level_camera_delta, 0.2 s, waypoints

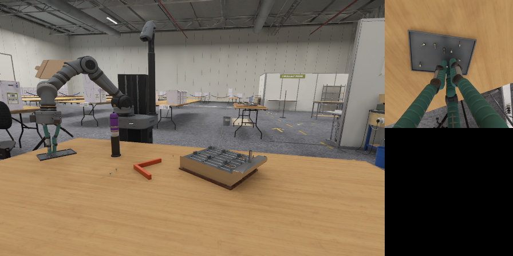R -701 303 878, -1 100 -7, 15 -7 -99, 10. Base. Camera 1086, 0 19 98, 100 -2 0

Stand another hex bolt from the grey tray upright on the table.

R500485500500500500499
